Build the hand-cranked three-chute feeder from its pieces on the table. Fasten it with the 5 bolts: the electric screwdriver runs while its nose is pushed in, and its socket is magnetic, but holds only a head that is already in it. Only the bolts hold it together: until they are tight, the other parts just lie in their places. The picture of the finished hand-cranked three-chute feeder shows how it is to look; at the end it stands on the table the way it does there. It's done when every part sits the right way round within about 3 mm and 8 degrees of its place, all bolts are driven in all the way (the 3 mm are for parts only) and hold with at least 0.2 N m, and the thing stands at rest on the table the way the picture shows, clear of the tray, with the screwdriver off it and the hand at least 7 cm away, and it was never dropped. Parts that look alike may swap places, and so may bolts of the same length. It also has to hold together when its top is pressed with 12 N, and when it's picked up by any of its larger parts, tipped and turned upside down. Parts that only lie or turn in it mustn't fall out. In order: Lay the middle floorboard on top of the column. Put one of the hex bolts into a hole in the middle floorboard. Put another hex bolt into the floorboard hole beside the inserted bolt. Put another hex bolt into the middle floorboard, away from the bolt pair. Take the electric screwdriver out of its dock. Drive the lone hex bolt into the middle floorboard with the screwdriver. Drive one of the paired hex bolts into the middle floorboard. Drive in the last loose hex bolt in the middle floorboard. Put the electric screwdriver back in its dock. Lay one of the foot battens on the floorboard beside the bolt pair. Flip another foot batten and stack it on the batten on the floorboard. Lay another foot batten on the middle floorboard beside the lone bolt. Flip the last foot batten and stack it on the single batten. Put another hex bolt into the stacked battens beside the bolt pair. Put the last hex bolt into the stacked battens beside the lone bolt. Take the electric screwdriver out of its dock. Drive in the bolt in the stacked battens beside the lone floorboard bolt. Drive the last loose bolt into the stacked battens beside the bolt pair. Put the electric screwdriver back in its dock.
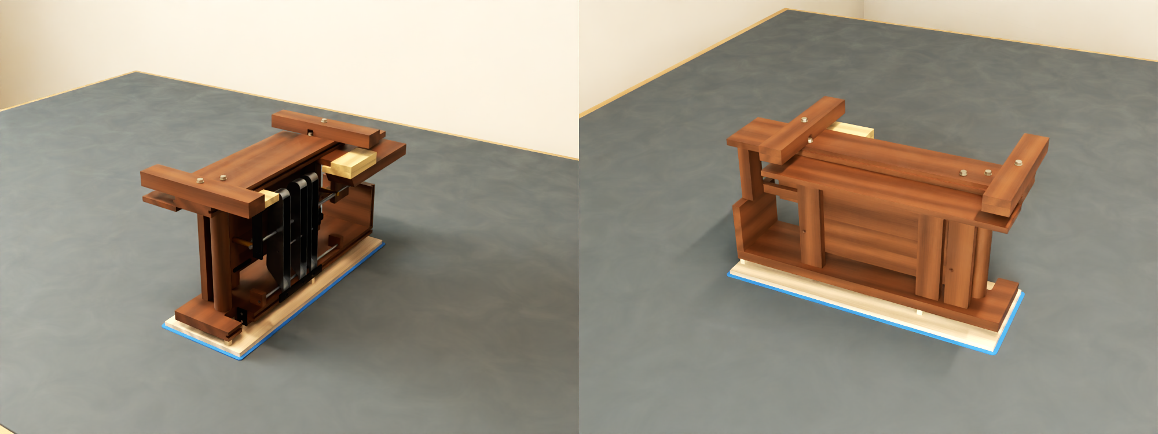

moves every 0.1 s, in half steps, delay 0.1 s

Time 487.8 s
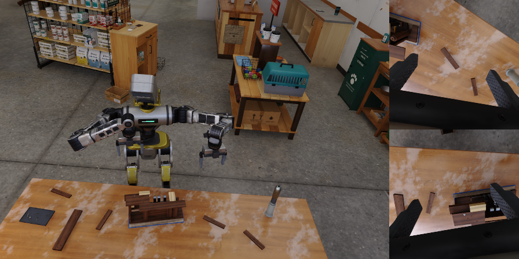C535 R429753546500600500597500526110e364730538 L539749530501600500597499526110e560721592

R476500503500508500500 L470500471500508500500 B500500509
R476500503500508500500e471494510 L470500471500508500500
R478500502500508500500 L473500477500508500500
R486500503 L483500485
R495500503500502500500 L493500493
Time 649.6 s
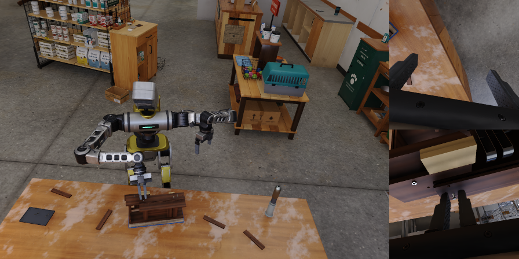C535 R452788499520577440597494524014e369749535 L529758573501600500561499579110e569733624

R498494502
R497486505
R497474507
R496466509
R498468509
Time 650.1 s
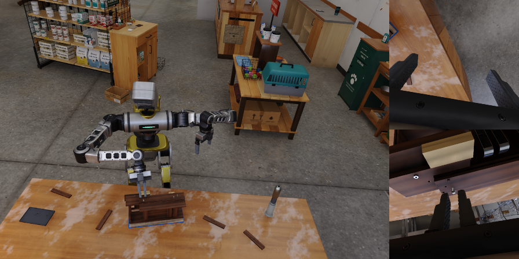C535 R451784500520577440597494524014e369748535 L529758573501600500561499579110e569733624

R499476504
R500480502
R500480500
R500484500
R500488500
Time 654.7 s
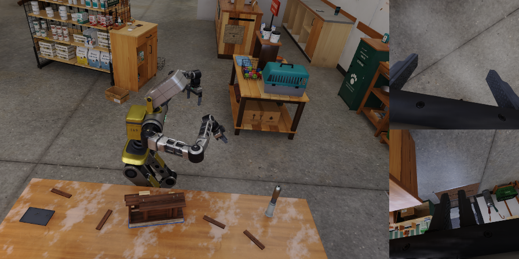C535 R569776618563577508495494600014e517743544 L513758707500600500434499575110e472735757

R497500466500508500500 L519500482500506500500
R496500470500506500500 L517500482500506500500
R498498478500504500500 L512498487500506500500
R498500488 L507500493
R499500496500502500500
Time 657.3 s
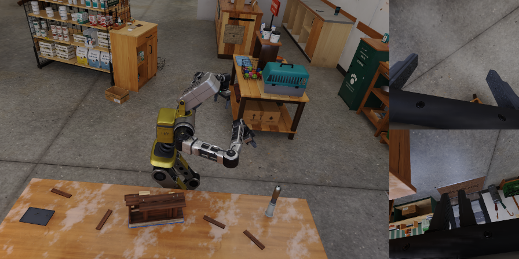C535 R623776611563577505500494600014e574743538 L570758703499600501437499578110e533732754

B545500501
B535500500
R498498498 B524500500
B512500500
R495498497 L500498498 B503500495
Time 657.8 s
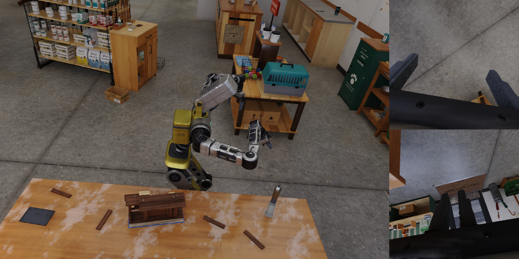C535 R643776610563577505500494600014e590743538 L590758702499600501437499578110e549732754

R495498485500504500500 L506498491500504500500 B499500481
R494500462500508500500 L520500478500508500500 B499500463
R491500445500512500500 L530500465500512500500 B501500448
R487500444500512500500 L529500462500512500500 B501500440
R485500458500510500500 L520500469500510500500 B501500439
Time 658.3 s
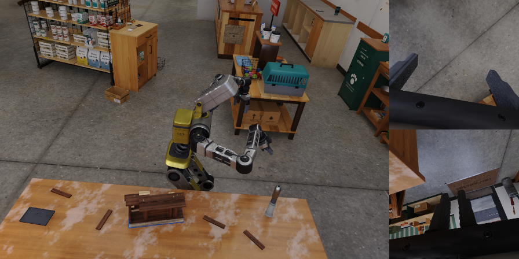C535 R638776586563577493518494598014e572743522 L603758687499600500453499588110e574729743

R490500482 L507500486 B500500446
R502500508500500500500 L497500505500498498500 B500500460
R515500532500494500500 L489500525500492498500 B500500478
R524500550500488500500 L482500542500488500500
R527500554500486500500 L480502545500488500500
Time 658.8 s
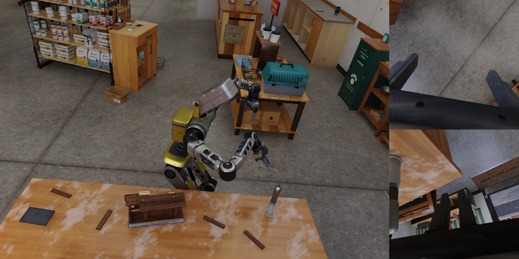C535 R630776568562577484533493594014e560744517 L610758673500600501466499594110e586730736

R520500541500490500500 L484500534500490500500
R510500520 L489498516
R503500505500498500500 L497500505500498500500
L498500500
L500500500
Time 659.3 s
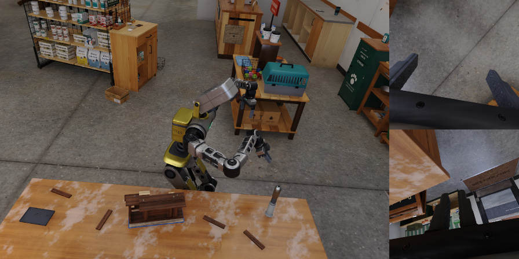C535 R634776576562577488526494596014e564743521 L607758679500600501460499592110e582733739

hold
hold
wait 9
R500498492502504502500
R498498482505510505500
R499490455511522512500
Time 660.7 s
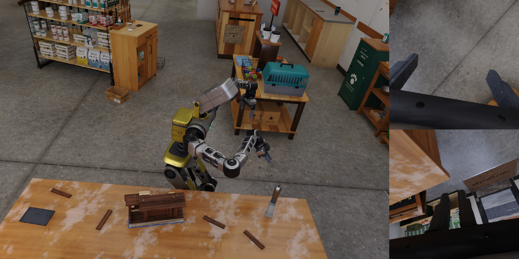C535 R634776576562578488527493596014e563743520 L607758679500600501460499592110e582733739

R500482429516536519510
R498476411521544524500
R497474407522548526525
R497472403522550526500
R497472403524550526514
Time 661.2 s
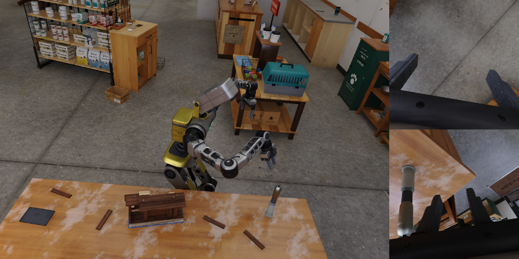C535 R633771556542589484559487580048e560741517 L607758679500600501460499592110e582733739

R497472403524550526500
R499472402522550526500
R499472406522550526500e512462520
R498476409522548526500
R498488427516538519500
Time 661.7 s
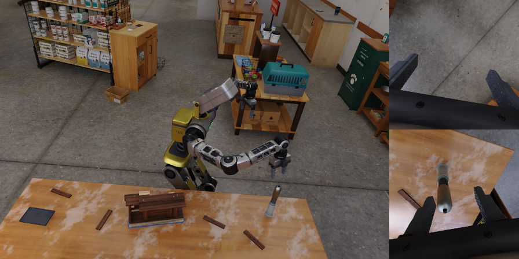C535 R633764530511599492591493541062e560734519 L607758679500600501460499592110e582733739

R497504454511524512500
R499522476503512505500
R500534492
R500528498
R500510500
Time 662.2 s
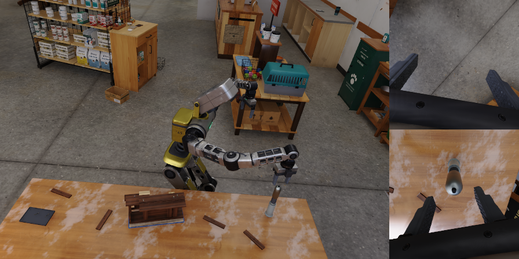C535 R632767519500600500598500521062e563734522 L607758679500600501460499592110e582733739

R500500500500500500500
hold
hold
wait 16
R500504500
R500512500
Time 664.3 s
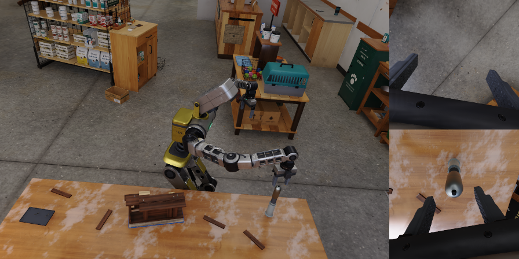C535 R632767519500600500598500521062e563734522 L607758679500600501460499592110e582733739

R500528500
R500548500
R500562500
R500564500
R500554500
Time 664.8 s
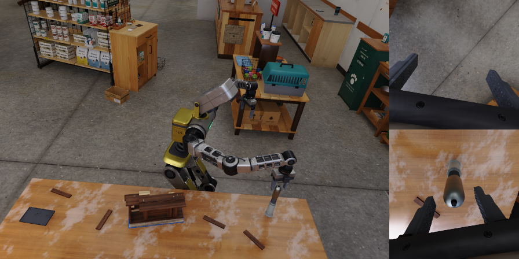C535 R632777519500600499598500521062e562739519 L607758679500600501460499592110e582733739

R500542500
R500528500
R500520502
R500512502
hold
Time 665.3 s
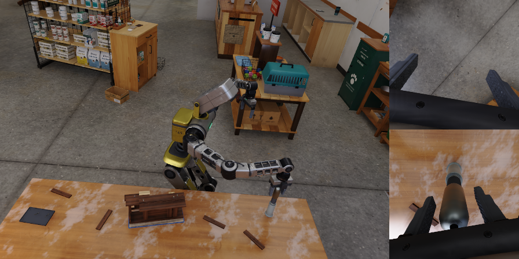C535 R632787519500600500598500521062e561744518 L607758679500600501460499592110e582733739

hold
R500500500500500500460
R500500500500500500460
R500500500500500500460
R500500500500500500490
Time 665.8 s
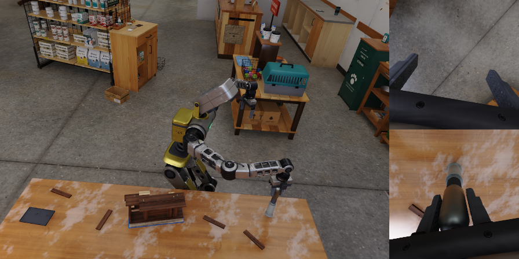C535 R632788519500600500598500521034e561745518 L607758679500600501460499592110e582733739

R500500500500500500490
R500500500500500500490
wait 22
R500496500
R500492500
R498474500
R498450500
R498428500
R500414500
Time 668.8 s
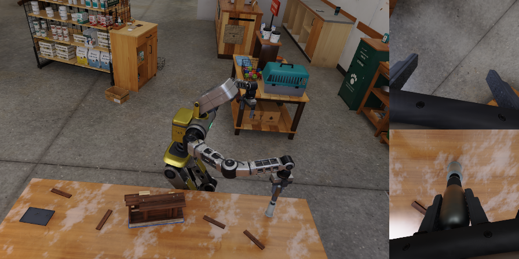C535 R632781519500600500598500521034e561742518 L607758679500600501460499592110e582733739

R500408502
R498414502
R496432503
R496454501
R498470500e500476508
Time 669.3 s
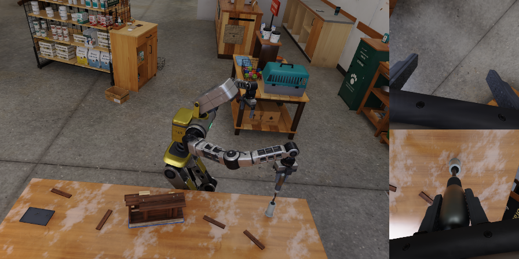C535 R631759519500600500598500521034e564730524 L607758679500600501460499592110e582733739

R500480500
R502482500
R502480500
R502480502
R502482502
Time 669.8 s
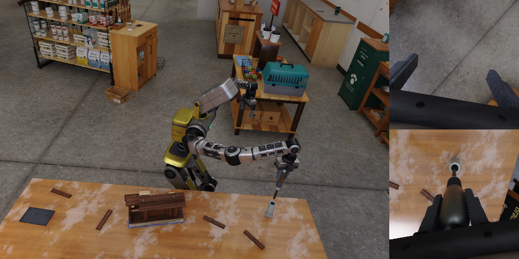C535 R632754519500600500598500521034e565726526 L607758679500600501460499592110e582733739

R502488500
hold
hold
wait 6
R498498498 L500500500 B500500496
R492498491500502500500 L503500493500502500500 B500500489
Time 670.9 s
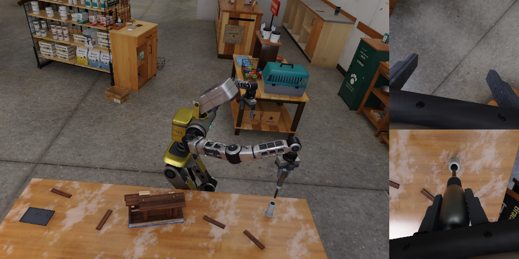C535 R632753519500600499598500521034e565725527 L607758679500600501460499592110e582733739

R482498481500504500500 L507500484500504500500 B500500479
R472498473500506500500 L510500478500506500500 B500500470
R467498470502508500500 L511500473500508500500 B500500461
R465496470502508500500 L511500473500508500500 B500500453
R466498472500508500500 L509500474500508500500 B500500445
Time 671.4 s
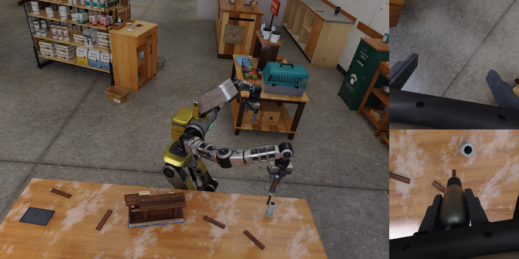C535 R613753502500600500600500505034e545727515 L614758664500600501475499597110e599730725

R465498477500508500500 L507498474500508500500 B500500439
R467498480500506500500 L505498474500508498500 B500500433
R471498486500506500500 L504500479500506498500 B500500428
R473496489500506500500 L502500481500504500500 B500500424
R476496493500504500500 L499500484500504500500 B500500421
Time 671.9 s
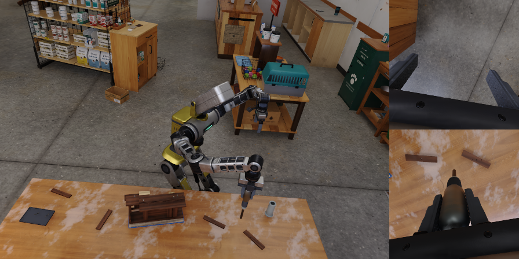C535 R569753478500600500597500474034e506728508 L620758631500600501506499600110e624727695

R480498494500504500500 L498500488 B500500419
R487498496 L498500492500502500500 B500500418
R492498500 B500500419
R498496502 B500500421
R505496503 L501500504 B500500424
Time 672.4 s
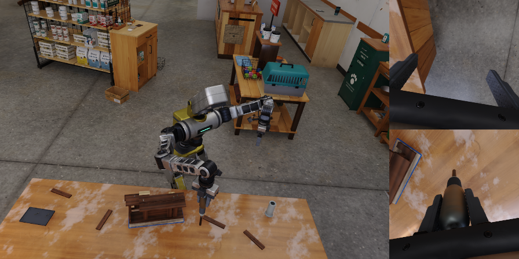C535 R522753468500600500585500447034e474728513 L616758599500600501535499594110e637727664

R513498502500498502500 L504500507 B500500427
R516498499 L504500511498498500500 B500500432
R520498498500496500500 L507500513498496500500 B500500438
R526496497 L507500515500494500500 B500500445
R532498496500494500500 L510500518500494500500 B500500452
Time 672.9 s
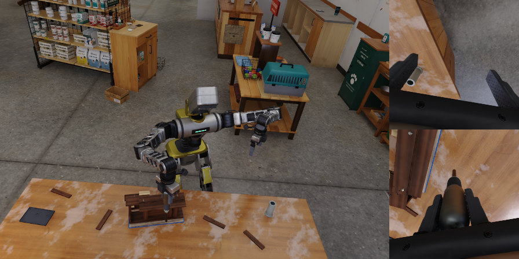C535 R482753471500600500569500428034e448728527 L606758575500600500558499582110e642728632

R535498493500492500500 L512500520500494500500 B500500460
R537498492498492500500 L515500522500494500500 B500500469
R541498490498494500500 L517500525500492500500 B500500478
R545498489500492500500 L518500527500492500500 B500500487
R547496489500492500500 L517500525500492500500
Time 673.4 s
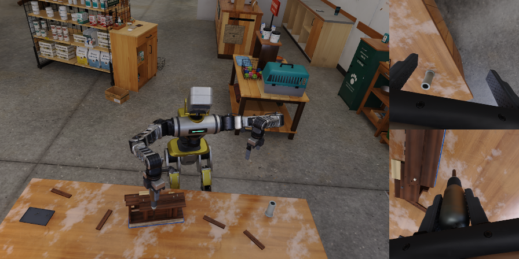C535 R470753474500600500563500422034e444726535 L601758569501600500563499577110e643731620

R543496489500492502500 L517500523500492500500
R531496494 L512500518500494500500
R518498496500498500500 L506500511
hold
hold
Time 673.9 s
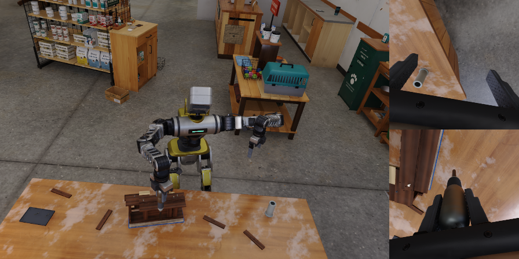C535 R478753472499600500567501425034e452725534 L604758573501600500560499580110e644733625

hold
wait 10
R500496502
R495484505
R488468513
R478444523e483464516
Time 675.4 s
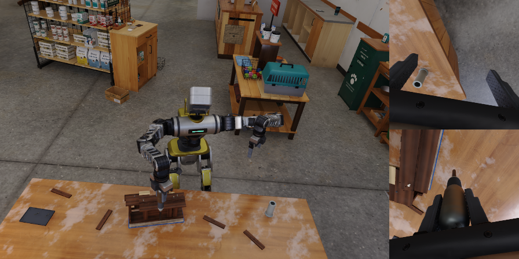C535 R477752472499600500567500425034e452725534 L604758573501600501560499580110e644733624

R469430531e475448526
R457446539500498500500e449460531
R446474546e423480532
R435492554e405488544
R433496562500500500500e405486554
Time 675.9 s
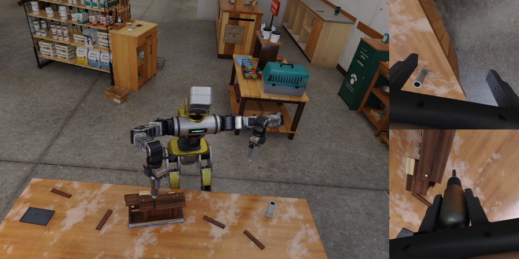C535 R466740482499600500567500426034e435715543 L604758573501600501560499580110e644733625

R446500554e426490550
R459502539e449492539
R466510531e458492535
R469516527500498500500e462494534
R479518517
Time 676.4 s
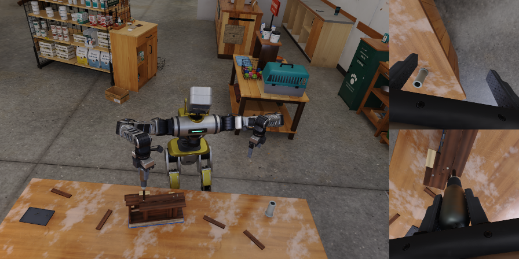C535 R454741494499600500567500426034e421713552 L604758573501600500560499580110e644733624

R491516506
R498510500
hold
hold
hold
hold
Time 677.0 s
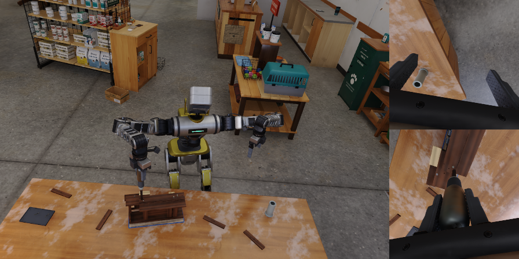C535 R451745496499600500568500427034e417714555 L604758573501600500560499580110e644733625

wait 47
R502498502
R502500502
R505504503
R505506505
R506504507
R506502507
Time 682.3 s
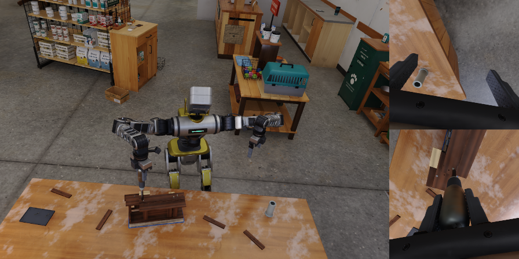C535 R452746497499600500568500427034e416715555 L604758573501600500560499580110e644733624

R505502503
R502500502
hold
hold
hold
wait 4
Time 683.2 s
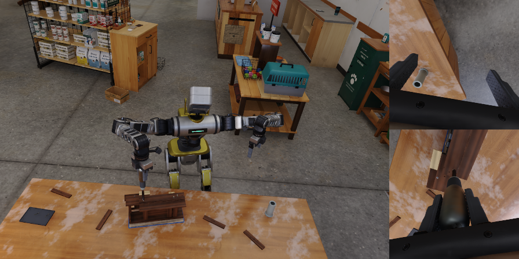C535 R452747497500600500568500427034e416715555 L604758573501600500560499580110e644733624

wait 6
R503504504
R503512505
R503512504
R500510498
R500504498
R500500498
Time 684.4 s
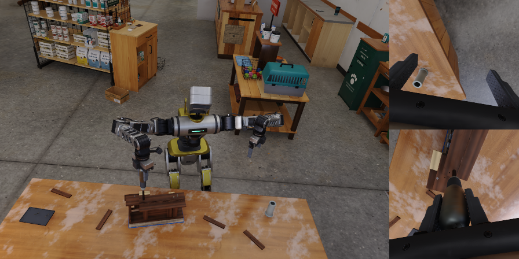C535 R453748498499600499568500427034e416716556 L604758573501600500560499580110e644733625

hold
hold
hold
hold
hold
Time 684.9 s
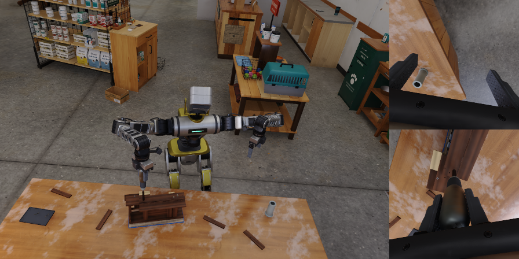C535 R453748498499600500568500427034e416716555 L604758573501600500560499580110e644733625

hold
hold
hold
hold
hold
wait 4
